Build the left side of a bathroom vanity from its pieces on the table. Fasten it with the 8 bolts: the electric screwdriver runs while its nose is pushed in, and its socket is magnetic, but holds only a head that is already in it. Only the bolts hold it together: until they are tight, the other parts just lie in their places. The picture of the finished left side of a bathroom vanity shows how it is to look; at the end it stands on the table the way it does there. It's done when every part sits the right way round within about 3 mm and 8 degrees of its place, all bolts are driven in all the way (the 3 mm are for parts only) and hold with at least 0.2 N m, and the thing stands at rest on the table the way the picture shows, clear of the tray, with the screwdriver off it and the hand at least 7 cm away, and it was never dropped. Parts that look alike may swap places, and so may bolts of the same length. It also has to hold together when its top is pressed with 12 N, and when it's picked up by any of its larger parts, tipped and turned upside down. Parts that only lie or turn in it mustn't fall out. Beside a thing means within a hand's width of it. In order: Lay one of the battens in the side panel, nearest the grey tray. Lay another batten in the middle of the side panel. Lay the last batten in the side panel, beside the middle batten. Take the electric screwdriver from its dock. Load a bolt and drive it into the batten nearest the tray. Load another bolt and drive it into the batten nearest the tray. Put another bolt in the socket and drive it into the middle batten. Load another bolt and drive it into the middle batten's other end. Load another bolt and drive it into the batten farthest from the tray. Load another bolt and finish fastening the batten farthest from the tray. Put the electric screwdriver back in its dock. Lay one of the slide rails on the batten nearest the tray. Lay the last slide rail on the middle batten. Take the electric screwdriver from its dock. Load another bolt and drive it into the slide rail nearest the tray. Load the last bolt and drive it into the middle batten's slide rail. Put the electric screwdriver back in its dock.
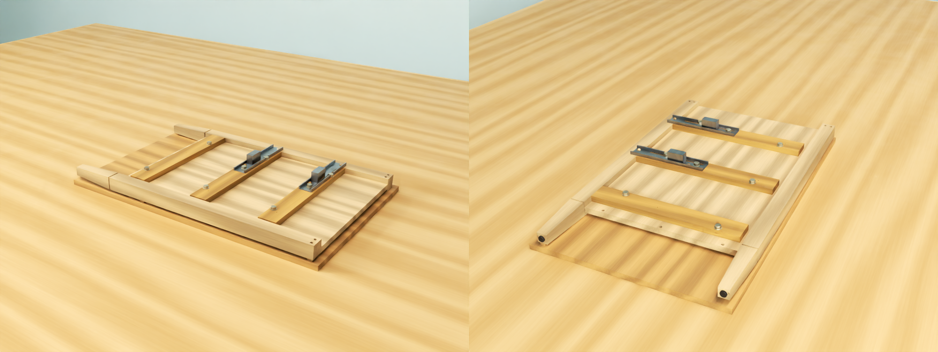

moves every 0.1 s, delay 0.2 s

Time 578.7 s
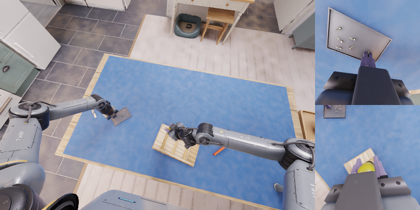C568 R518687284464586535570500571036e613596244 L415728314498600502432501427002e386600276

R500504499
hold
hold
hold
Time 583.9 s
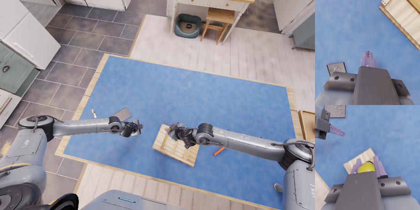C568 R518688284464586535570500571036e613597244 L473714291526593528524522405002e386612267

L544497481499482487500
L543497480499482487500
L540499482499484487500e525521490
L533505485499487489500
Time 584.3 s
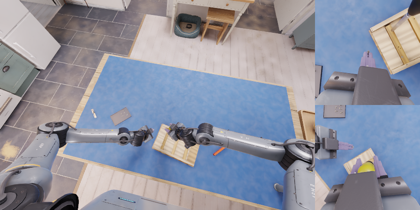C568 R518688284464586535570500571036e613596244 L493712283534587535554513417002e394622262

L524511490499491492500
L513518495499495496500
L504521498
L500517499
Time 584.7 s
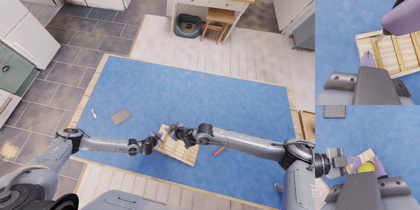C568 R518688284463586535570500571036e613596244 L508715276540582541571501430002e405631258

L500511499
L500507500
L499504500
L499502499500500500500
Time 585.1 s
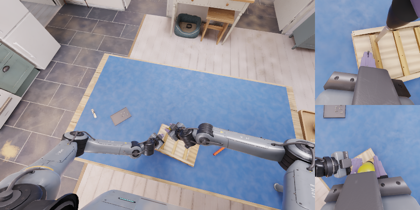C568 R518688284464586535570500571036e613596244 L509722276540582542572500431002e408633256

hold
hold
hold
hold
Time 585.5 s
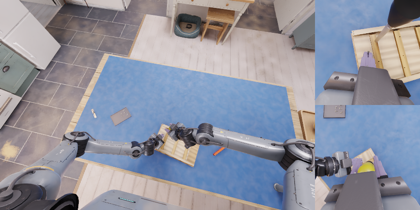C568 R518688284464586535570500571036e613596244 L509723276540581542572500431002e409634255

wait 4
R500501499
R500497499
R500493499
R500490499
R499483500 L499499500
R498476501e502486506 L499495500500500500500e499497504
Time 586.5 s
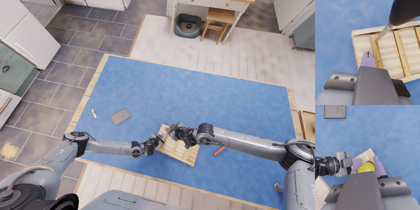C568 R518686284464586536570500571036e614596244 L509722276540581542572500431002e409634255

R495469502 L501488502502500498500
R491465504 L502481505505500495500
R486463505e491482519 L503478506510500490500
R482461507499500500500 L503479510516500484500
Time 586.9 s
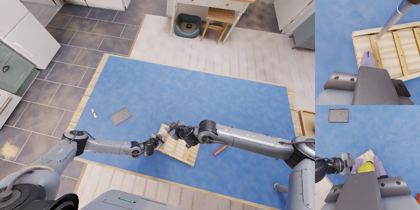C568 R517676285464586536570500571036e614591246 L509720276541580543572500431002e408632257

R482461507 L503479514520500480500
R485463507 L501479515522500479500
R488470506e489480515 L501479513522499479500e510510486
R492479505 L501478513522499479500
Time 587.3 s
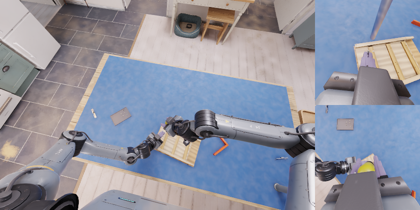C568 R510659287463586535570501571036e609583255 L510710281556559558572499430002e406632256

R496488503 L500477511520500481500
R498495500 L500477508516500485500
L500481505510500490500
L501487503505500495500
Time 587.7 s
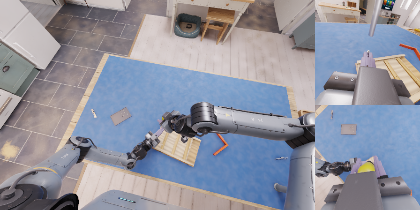C568 R506650289464586535570501571036e605576260 L510700286568519571572500431002e411637249

L500493501
L500497500
hold
hold
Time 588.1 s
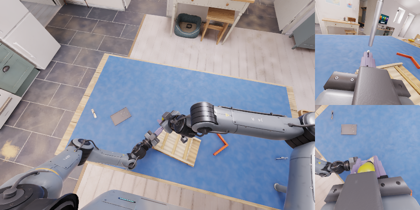C568 R506649289464586535570501571036e605576260 L510694287569506572572500431002e412638248

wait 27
L500499500
L499496500
L498493499
L499492499
L501491499e498497506
